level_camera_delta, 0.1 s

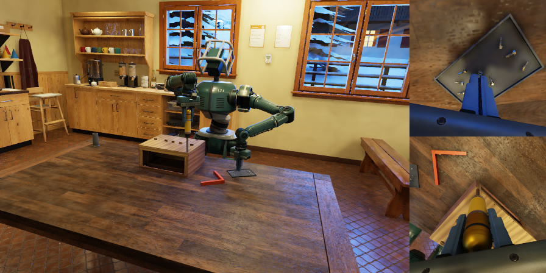R -74 283 1320, 0 100 0, -82 0 -58, 31. L 225 579 1416, 0 100 0, 78 0 -62, 2. Base. Camera 1369, 1 27 96, 100 -5 0

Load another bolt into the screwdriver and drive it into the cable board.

R500500500501500501469 L500494500500500500498 B500500500
